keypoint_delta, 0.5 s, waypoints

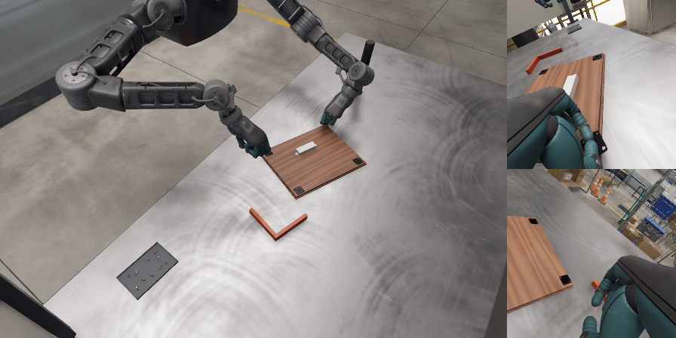R -1 794 736, 0 100 1, 89 1 -45, 7, tips 18 31 107, 18 63 108, 6 44 74, -10 40 66. L 281 939 1033, -17 98 12, 60 0 80, 0, tips 18 -39 106, 19 -55 107, 6 -45 63, -11 -43 56. Base. Camera 962, 0 76 65, 100 0 0

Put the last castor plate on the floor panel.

R496496501504500496497500501t500500500i500500500m500500500r500500500 L497500451518501508503501510t500495497i501505497m500501501r500500500 B500500500
